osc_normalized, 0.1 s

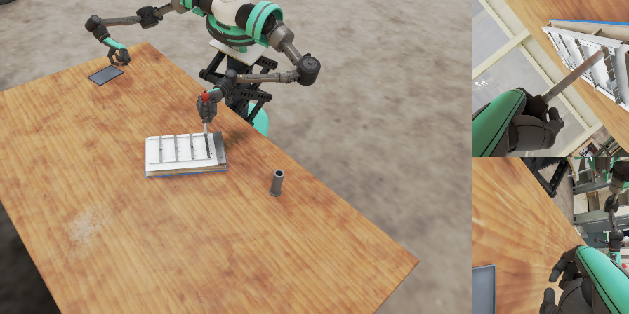R 548 -282 75, 39 39 -83, -69 72 1, 2, tips 18 35 106, 18 60 108, 6 43 74, -10 40 66, -22 39 60. L 624 347 167, 71 70 -12, -68 72 17, 0, tips 35 -64 103, 20 -38 67, 6 -36 67, -9 -33 63, -22 -31 61. Base. Camera 1405 1048 1115, -55 -39 -74, -63 77 6

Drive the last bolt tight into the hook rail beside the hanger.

[0.000, 0.000, 0.000, 0.000, 0.000, 0.000, 0.97, 0.000, 0.000, 0.000, 0.000, 0.000, 0.000, 0.000, 0.000, 0.000, 0.000, 0.000, 0.000, 0.000, 0.000, 0.000, 0.004, 0.001, -0.007, 0.000, 0.000, 0.000, 1.00, 0.000, 0.000, 0.000, 0.000, 0.000, 0.000, 0.000, 0.000, 0.000, 0.000, 0.000, 0.000, 0.000, 0.000, 0.000, 0.000, 0.000, 0.000]
